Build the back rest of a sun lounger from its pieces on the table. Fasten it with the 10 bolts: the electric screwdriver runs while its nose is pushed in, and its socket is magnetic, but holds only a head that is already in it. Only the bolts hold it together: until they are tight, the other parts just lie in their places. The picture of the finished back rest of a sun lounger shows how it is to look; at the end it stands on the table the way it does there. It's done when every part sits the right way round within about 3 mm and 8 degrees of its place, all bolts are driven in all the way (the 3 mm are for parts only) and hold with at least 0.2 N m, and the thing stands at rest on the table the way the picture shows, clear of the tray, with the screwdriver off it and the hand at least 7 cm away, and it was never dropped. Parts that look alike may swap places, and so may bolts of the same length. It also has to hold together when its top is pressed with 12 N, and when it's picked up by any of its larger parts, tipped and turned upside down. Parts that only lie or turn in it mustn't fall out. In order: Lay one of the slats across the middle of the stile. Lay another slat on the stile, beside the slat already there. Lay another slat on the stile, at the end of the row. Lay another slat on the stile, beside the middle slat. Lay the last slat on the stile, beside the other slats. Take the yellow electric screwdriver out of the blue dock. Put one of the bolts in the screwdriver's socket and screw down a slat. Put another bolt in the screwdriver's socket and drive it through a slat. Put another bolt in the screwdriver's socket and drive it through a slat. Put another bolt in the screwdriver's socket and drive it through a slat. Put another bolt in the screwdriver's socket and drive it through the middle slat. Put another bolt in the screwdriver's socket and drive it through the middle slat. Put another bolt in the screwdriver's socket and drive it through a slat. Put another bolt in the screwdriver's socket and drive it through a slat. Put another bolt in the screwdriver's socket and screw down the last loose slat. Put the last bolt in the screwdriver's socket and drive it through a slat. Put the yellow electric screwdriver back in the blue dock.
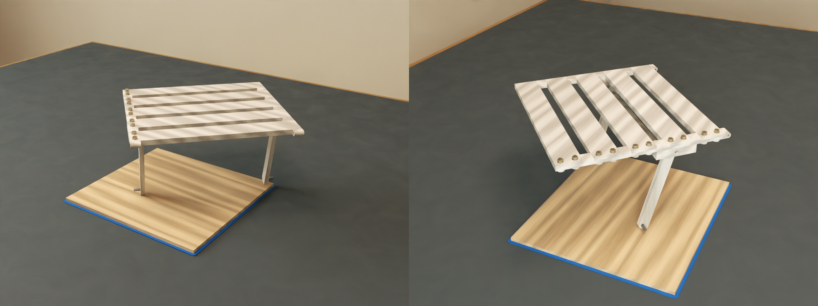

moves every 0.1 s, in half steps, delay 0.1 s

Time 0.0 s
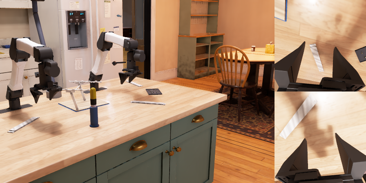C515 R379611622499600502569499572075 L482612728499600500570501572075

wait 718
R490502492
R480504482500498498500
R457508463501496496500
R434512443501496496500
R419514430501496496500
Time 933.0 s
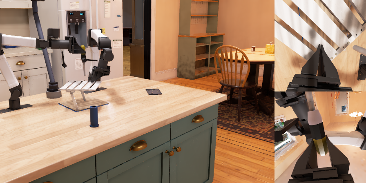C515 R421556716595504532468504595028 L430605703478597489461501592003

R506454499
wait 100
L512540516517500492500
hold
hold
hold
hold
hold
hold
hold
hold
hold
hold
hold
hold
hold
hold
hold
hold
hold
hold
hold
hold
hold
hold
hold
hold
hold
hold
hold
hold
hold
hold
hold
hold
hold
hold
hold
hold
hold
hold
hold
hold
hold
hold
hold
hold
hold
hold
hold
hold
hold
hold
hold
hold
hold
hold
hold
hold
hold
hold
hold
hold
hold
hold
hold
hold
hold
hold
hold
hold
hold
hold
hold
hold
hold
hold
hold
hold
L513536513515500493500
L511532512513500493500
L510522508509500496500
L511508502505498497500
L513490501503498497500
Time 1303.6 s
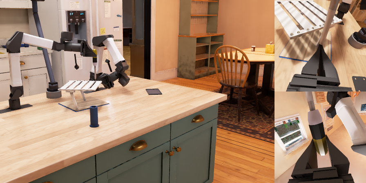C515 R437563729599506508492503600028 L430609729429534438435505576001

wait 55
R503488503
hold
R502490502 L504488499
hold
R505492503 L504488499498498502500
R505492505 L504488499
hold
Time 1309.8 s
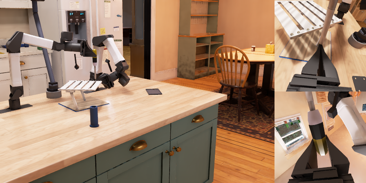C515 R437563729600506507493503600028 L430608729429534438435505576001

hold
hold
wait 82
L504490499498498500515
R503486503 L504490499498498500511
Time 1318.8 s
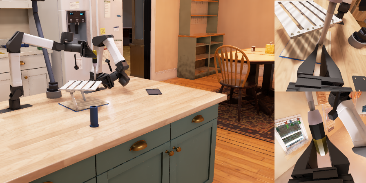C515 R436564729599508507493503600028 L431608729430534438435506576012

R487420513513496483500 L515490511505506495500
R468426522513490487500 L505478503511512487500
R443438527514484489500 L490466490519520477500
R417444525516478490500 L475452473525522464500
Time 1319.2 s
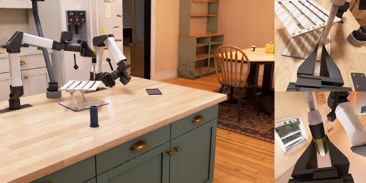C515 R435564731599509509491503600028 L432607730428537441438505578012

R399452517514472491500 L460446460529524455500
R391458500512472489500 L450444452530524450500
R396460482508472488500 L447454446532522450500
R402454465507474486500 L446470440534520451500
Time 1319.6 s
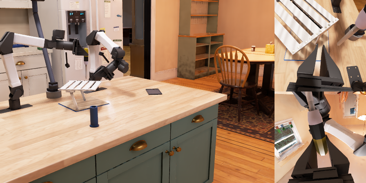C515 R418561733596509525475500597028 L425598724434565462453503588012

R411448450505476485500 L445486437534518449500
R424444435504478481500 L444500435531518448500
R441446427501484479500 L444516435529516448494
R457454438501490479500 L444530441528516453500
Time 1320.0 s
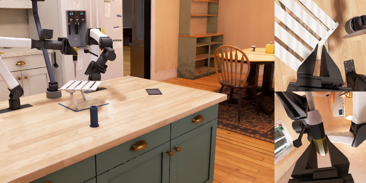C515 R405559726592508537462501593028 L417595715450585482463498593012

R472460459502492481500 L450540452523512458500
R485464477502496483500 L462544466518510469500
L475542481512506479500
L486532491
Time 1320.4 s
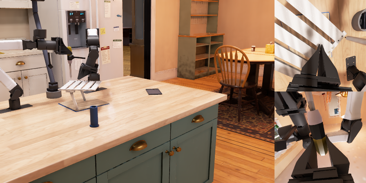C515 R399558718591505542458505591028 L409601706472596498469493595003

L496522493
L500520498501500496500
L501522504
L505520505507500494500
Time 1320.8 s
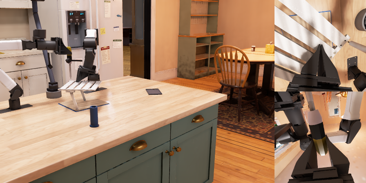C515 R399558718591505542458505591028 L407604705476597499470493595003

L508520506508500492500
L510522506
L510522506508500492500
hold
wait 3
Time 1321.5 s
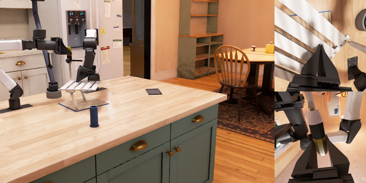C515 R399558718591505542458505591028 L407605705477597499470494595003

hold
hold
hold
hold
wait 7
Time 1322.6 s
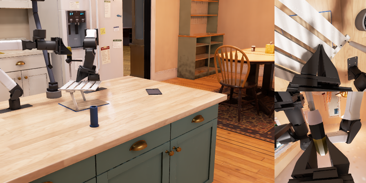C515 R399558718591505542458505591028 L407605705477597499470494595003

hold
hold
hold
hold
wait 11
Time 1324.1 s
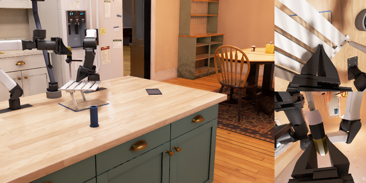C515 R399558718591505542458505591028 L407605705477597499470494595003

hold
hold
hold
hold
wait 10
